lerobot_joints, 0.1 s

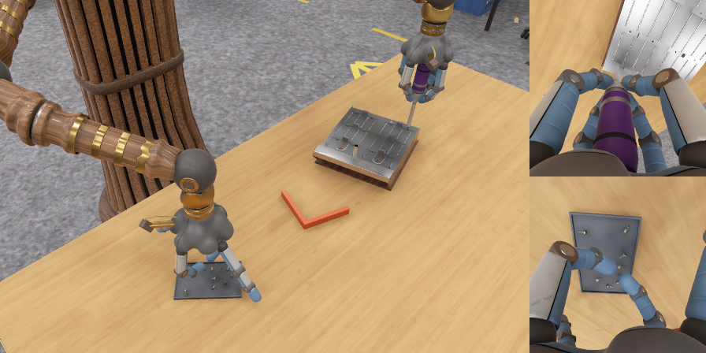R joints 49 74 -106 83 75 -73 -59, 723 -327 794, -1 0 -100, -13 99 0, 13, tips 0 -16 163, 146 0 158, 0 16 162, -146 0 158. L joints 51 62 -70 83 59 -102 104, 762 402 941, 2 -2 -100, -15 -99 2, 21, tips 0 21 177, 22 0 178, 0 -20 177, -19 0 178. Torso joints 365. Base. Camera 1260 -660 1630, -53 51 -68, 69 72 0
{"right_j1.pos": 49.4, "right_j2.pos": 74.1, "right_j3.pos": -105.5, "right_j4.pos": 83.4, "right_j5.pos": 75.4, "right_j6.pos": -73.3, "right_j7.pos": -58.9, "right_grip.pos": 7, "right_thumb_x.pos": 0.0, "right_thumb_y.pos": -16.4, "right_thumb_z.pos": 162.6, "right_index_x.pos": 146.0, "right_index_y.pos": 0.0, "right_index_z.pos": 157.6, "right_middle_x.pos": 0.4, "right_middle_y.pos": 16.0, "right_middle_z.pos": 162.5, "right_ring_x.pos": -146.0, "right_ring_y.pos": -0.3, "right_ring_z.pos": 157.6, "left_j1.pos": 51.4, "left_j2.pos": 61.9, "left_j3.pos": -69.5, "left_j4.pos": 83.2, "left_j5.pos": 59.3, "left_j6.pos": -102.4, "left_j7.pos": 104.2, "left_grip.pos": 11, "left_thumb_x.pos": 0.0, "left_thumb_y.pos": 20.8, "left_thumb_z.pos": 177.1, "left_index_x.pos": 21.8, "left_index_y.pos": 0.0, "left_index_z.pos": 177.8, "left_middle_x.pos": 0.1, "left_middle_y.pos": -19.9, "left_middle_z.pos": 177.0, "left_ring_x.pos": -18.5, "left_ring_y.pos": 0.0, "left_ring_z.pos": 177.9, "t1.pos": 365.1, "forward.pos": 0.0, "left.pos": 0.0, "turn_left.pos": 0.0}

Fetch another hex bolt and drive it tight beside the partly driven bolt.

{"right_j1.pos": 49.4, "right_j2.pos": 74.1, "right_j3.pos": -105.5, "right_j4.pos": 83.4, "right_j5.pos": 75.4, "right_j6.pos": -73.3, "right_j7.pos": -58.9, "right_grip.pos": 7, "right_thumb_x.pos": 0.0, "right_thumb_y.pos": -15.8, "right_thumb_z.pos": 162.5, "right_index_x.pos": 146.0, "right_index_y.pos": 0.0, "right_index_z.pos": 157.5, "right_middle_x.pos": 0.4, "right_middle_y.pos": 16.1, "right_middle_z.pos": 162.4, "right_ring_x.pos": -146.1, "right_ring_y.pos": -0.3, "right_ring_z.pos": 157.0, "left_j1.pos": 51.4, "left_j2.pos": 61.9, "left_j3.pos": -69.5, "left_j4.pos": 83.3, "left_j5.pos": 59.3, "left_j6.pos": -102.4, "left_j7.pos": 104.3, "left_grip.pos": 3, "left_thumb_x.pos": 1.0, "left_thumb_y.pos": 4.7, "left_thumb_z.pos": 167.3, "left_index_x.pos": -9.1, "left_index_y.pos": 0.2, "left_index_z.pos": 157.4, "left_middle_x.pos": 0.2, "left_middle_y.pos": 5.9, "left_middle_z.pos": 160.1, "left_ring_x.pos": 11.3, "left_ring_y.pos": -1.1, "left_ring_z.pos": 158.0, "t1.pos": 365.2, "forward.pos": 0.0, "left.pos": 0.0, "turn_left.pos": 0.0}
